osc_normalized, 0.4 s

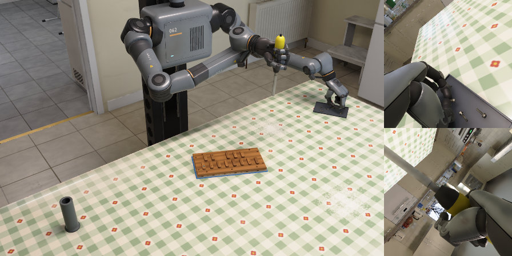R 631 89 383, 93 -36 -4, 35 93 -4, 0, tips 38 57 105, 24 36 71, 6 36 70, -12 32 64. L 532 539 17, 1 0 -100, -96 -27 -1, 0, tips 18 -40 106, 24 -53 108, 6 -44 69, -13 -41 61. Base. Camera 1553 -823 950, -72 42 -55, 52 86 -2

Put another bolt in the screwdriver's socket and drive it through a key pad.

[0.000, 0.000, 0.000, 0.000, 0.000, 0.000, 1.00, 0.000, 0.000, 0.000, 0.000, 0.000, 0.000, 0.000, 0.000, 0.000, 0.000, 0.000, 0.000, 0.001, 0.000, 0.051, 0.000, 0.000, 0.000, 1.00, 0.000, 0.000, 0.000, 0.000, 0.006, -0.004, 0.000, 0.000, 0.000, 0.000, 0.000, 0.000, 0.000, 0.000, 0.000]
